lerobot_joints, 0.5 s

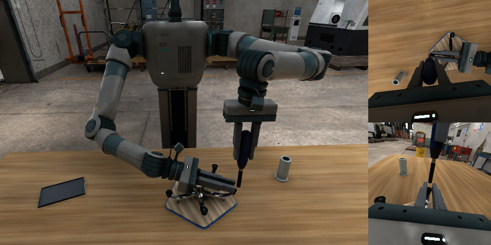R joints 43 15 -60 79 -77 33 -62, 650 176 78, 17 96 -23, 98 -18 0, 15. L joints 86 35 -79 92 -94 98 -123, 655 200 207, 0 0 -100, 0 -100 0, 31. Torso joints 687. Camera 1173 22 586, -89 1 -46, 2 100 -1
{"right_j1.pos": 43.5, "right_j2.pos": 14.6, "right_j3.pos": -59.8, "right_j4.pos": 79.2, "right_j5.pos": -77.2, "right_j6.pos": 33.2, "right_j7.pos": -62.3, "right_grip.pos": 12, "left_j1.pos": 85.7, "left_j2.pos": 35.1, "left_j3.pos": -79.2, "left_j4.pos": 92.1, "left_j5.pos": -93.5, "left_j6.pos": 98.3, "left_j7.pos": -123.5, "left_grip.pos": 24, "t1.pos": 687.1}

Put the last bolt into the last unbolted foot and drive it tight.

{"right_j1.pos": 43.6, "right_j2.pos": 14.8, "right_j3.pos": -60.6, "right_j4.pos": 79.3, "right_j5.pos": -77.9, "right_j6.pos": 33.1, "right_j7.pos": -61.5, "right_grip.pos": 12, "left_j1.pos": 85.8, "left_j2.pos": 35.1, "left_j3.pos": -79.2, "left_j4.pos": 92.3, "left_j5.pos": -93.5, "left_j6.pos": 98.3, "left_j7.pos": -123.4, "left_grip.pos": 12, "t1.pos": 687.3}
